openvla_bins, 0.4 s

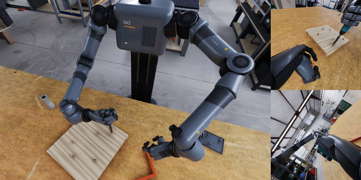R -87 79 620, 83 -52 21, 54 62 -58, 0, tips 69 94 79, 25 49 87, 6 44 83, -13 40 78. L 77 257 666, -21 -5 98, 78 -61 13, 6, tips 17 -30 107, 25 -62 109, 6 -44 75, -13 -40 66. Base. Camera 1542, 2 -65 -76

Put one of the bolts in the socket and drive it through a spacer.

128 131 131 128 128 128 0 128 128 128 128 128 128 128 128 128 128 127 127 128 128 128 128 128 128 16 128 128 128 128 128 128 128 128 128 128 128 128 128 128 128
